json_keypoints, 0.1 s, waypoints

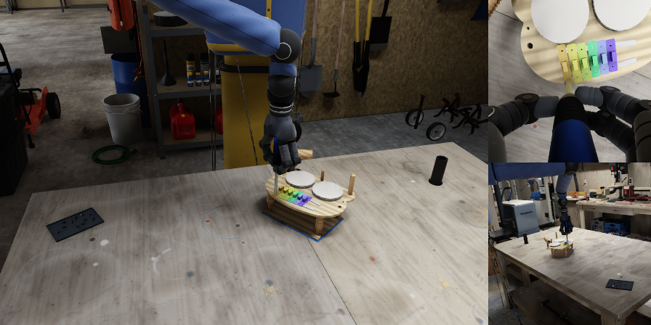R 724 78 188, 0 -1 -100, 82 57 0, 14, tips 0 -21 158, 15 15 159, -15 15 159. Base. Camera 1749 16 793, -87 -3 -50, -4 100 0
{"arm": {"points": [723.4, 79.1, 307.9, 710.0, 68.5, 187.9, 737.7, 87.6, 187.9], "thumb": [0.0, -21.1, 157.9], "index": [15.2, 14.8, 159.3], "middle": [-15.2, 15.2, 159.0]}, "base": [0.0, 0.0, 0.000]}

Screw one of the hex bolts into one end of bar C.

{"arm": {"points": [722.6, 79.6, 305.7, 714.1, 72.1, 185.7, 731.7, 83.9, 185.6], "thumb": [0.0, -4.7, 149.1], "index": [15.2, 1.8, 152.3], "middle": [-15.2, 1.4, 151.9]}}
